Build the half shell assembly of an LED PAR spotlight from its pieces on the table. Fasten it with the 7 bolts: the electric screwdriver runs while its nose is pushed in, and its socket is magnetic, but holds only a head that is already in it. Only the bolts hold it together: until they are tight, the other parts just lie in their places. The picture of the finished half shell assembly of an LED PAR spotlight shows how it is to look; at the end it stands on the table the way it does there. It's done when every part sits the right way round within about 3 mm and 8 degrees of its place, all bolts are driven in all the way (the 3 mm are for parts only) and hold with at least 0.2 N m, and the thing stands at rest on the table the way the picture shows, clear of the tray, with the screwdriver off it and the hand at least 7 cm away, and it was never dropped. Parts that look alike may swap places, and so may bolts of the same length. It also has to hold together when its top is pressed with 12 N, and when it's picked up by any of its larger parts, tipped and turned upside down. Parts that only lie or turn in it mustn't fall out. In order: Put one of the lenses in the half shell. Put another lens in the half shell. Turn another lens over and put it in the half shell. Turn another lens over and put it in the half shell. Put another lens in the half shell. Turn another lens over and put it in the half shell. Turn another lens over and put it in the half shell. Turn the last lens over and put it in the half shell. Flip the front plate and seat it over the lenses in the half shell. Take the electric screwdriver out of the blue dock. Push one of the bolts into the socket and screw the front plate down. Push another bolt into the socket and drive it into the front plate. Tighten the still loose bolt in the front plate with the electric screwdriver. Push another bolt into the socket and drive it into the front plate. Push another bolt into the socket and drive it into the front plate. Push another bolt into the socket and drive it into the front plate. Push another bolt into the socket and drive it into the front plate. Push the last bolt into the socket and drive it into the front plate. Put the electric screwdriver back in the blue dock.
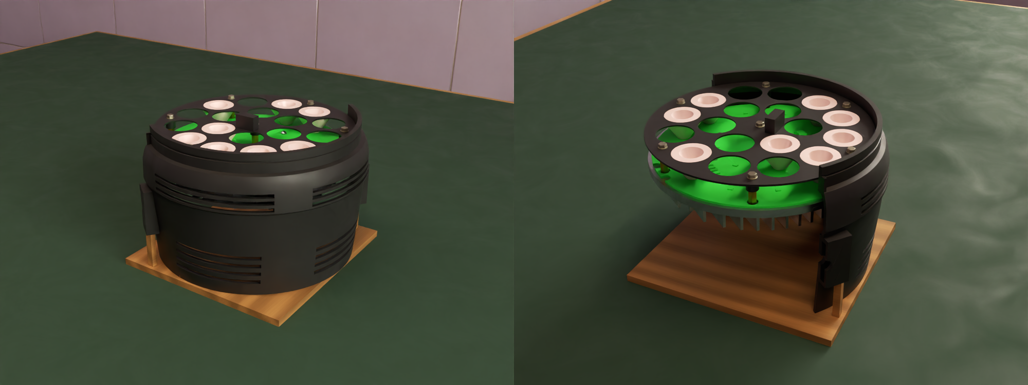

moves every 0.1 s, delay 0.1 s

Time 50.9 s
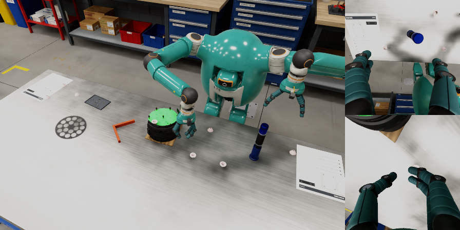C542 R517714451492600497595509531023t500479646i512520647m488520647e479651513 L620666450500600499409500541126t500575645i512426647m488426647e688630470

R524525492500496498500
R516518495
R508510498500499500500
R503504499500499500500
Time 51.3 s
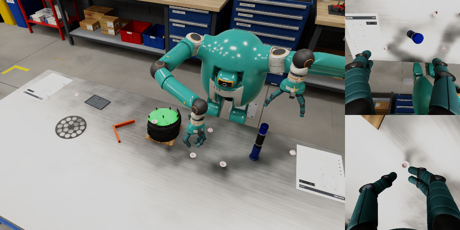C542 R526724449494600497593507535023t500479646i512520647m488520647e485657509 L620666450500600499409500541126t500575645i512426647m488426647e688630470

hold
hold
hold
hold
hold
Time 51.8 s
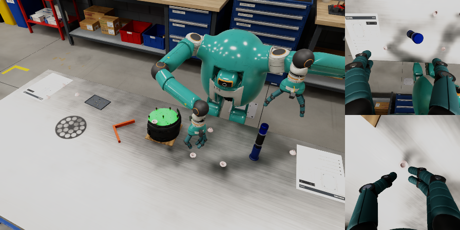C542 R526724448494600497593507536023t500479646i512520647m488520647e485657509 L620666450500600499409500541126t500575645i512426647m488426647e688630470

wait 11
R500501500
R500505500
R500510500
R500515500
R501519500
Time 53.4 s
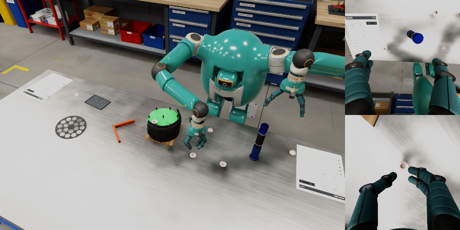C542 R526728448494600497593507536023t500479646i512520647m488520647e485659509 L620666450500600499409500541126t500575645i512426647m488426647e688630470

R501521500
R500519500
R500516500e503505500
R500512500
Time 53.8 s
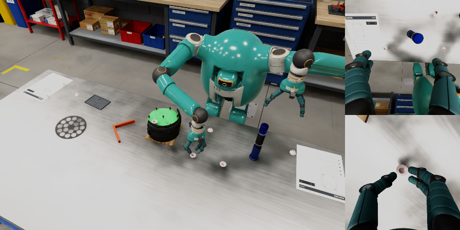C542 R526736448494600497593507536023t500479646i512520647m488520647e486663508 L620666450500600499409500541126t500575645i512426647m488426647e688630470

R500507500
R500506500
hold
hold
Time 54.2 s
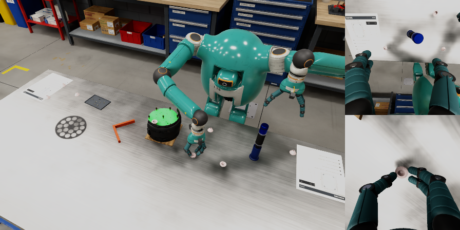C542 R526739448494600497593507536023t500479646i512520647m488520647e487664508 L620666450500600499409500541126t500575645i512426647m488426647e688630470

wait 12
R500501500
R500502501
R500503501
hold
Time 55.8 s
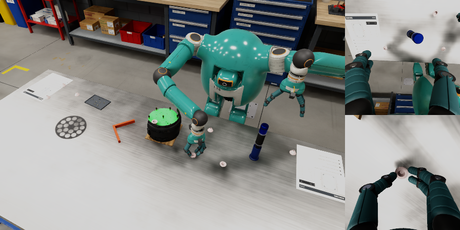C542 R526739448494600497593507536023t500479646i512520647m488520647e487664508 L620666450500600499409500541126t500575645i512426647m488426647e688630470

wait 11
Rt500501500i500499500m500498500
Rt500506500i500494500m500494500
hold
Rt500506500i500494500m500494500
Rt500506500i500494500m500494500
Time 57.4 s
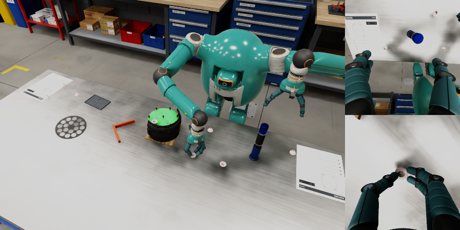C542 R526739448494600497593507536014t500484646i512515647m488515647e487664508 L620666450500600499409500541126t500575645i512426647m488426647e688630470

Rt500500499i500494500m500494500
Rt500502499i500498499m500498499
Rt500506498i500497498m500496498
Rt500507498i500497498m500496498
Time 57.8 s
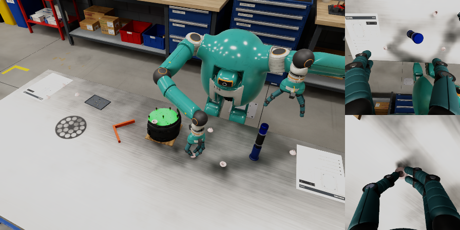C542 R526739448494600497593507536011t500484646i512512647m488512647e487664508 L620666450500600499409500541126t500575645i512426647m488426647e688630470

hold
hold
R500499500
R500497500
R500496499
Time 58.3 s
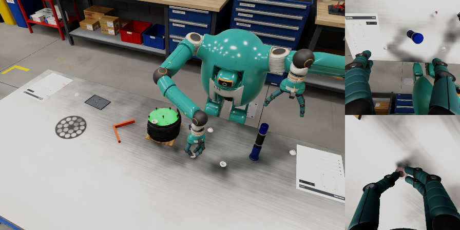C542 R526739448494600497593507536011t500485646i512512647m488513647e487664508 L620666450500600499409500541126t500575645i512426647m488426647e688630470

R500496499
R500497500
hold
hold
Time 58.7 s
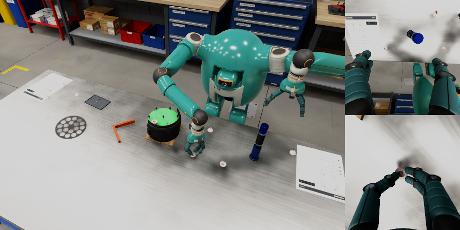C542 R526738448494600497593507536011t500485646i512512647m488513647e486663509 L620666450500600499409500541126t500575645i512426647m488426647e688630470

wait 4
R500498500e500503501 L500498500
R500489499499500500500e501509506 L500490501499500500500e498504496
R500479498498500501500e506510511 L500481502e496506493
R499478499e512507512 L501481501499500501500e494504494
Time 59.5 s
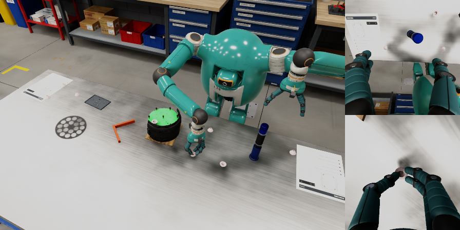C542 R526734448494600496593507536010t500485646i512512647m488513647e487666511 L620663450500600498409500541126t500575645i512426647m488426647e687631469

R500490501501500500500e514510511 L500489499500500500500e493507494
R501505503502500499500e512518507 L499501498502500499500e491513492
R501508502
hold
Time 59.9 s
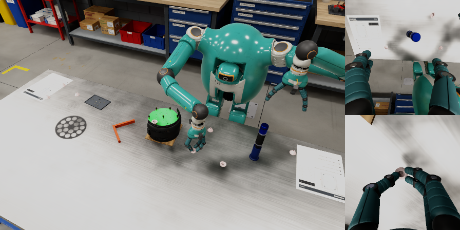C542 R526731448494600497593506536010t500485646i512512647m488513647e492671514 L620660450500600500409500541126t500575645i512426647m488426647e685635466

hold
hold
L500500500
hold
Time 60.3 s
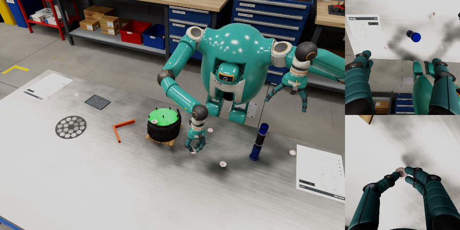C542 R526731448494600497593507536010t500485646i512512647m488513647e492671514 L620659450500600499409500541126t500575645i512426647m488426647e685634466

hold
R500498500
R500494500
R498487501
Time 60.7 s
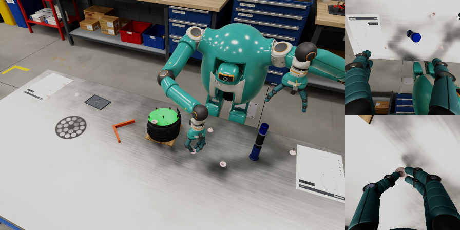C542 R526730448494600497593507536010t500485646i512512647m488513647e491670514 L620659450500600499409500541126t500575645i512426647m488426647e685634466

R496477501
R492468503
R487460505500499500500
R482456507
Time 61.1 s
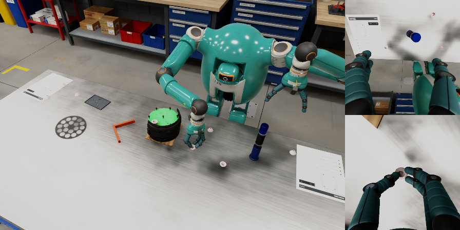C542 R524720449494600497593507536010t500485646i512512647m488513647e487664515 L620659450500600499409500541126t500575645i512426647m488426647e685634466

R478454509500499500500
R475456512500498500500
R472457514500497500500e476471515
R469462517500497500500e474469519
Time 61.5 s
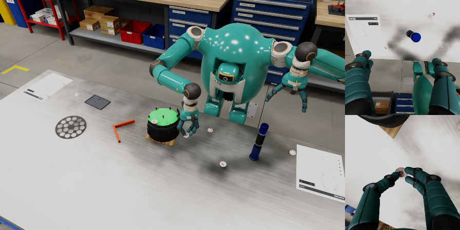C542 R514700454494600496592507538010t500485646i512512647m488513647e478654520 L620659450500600499409500541126t500575645i512426647m488426647e685635466

R467468521500497500500e473469525
R466479525500497500500
R464489529500497501500
R466504532501497501500e475498535 L500501500
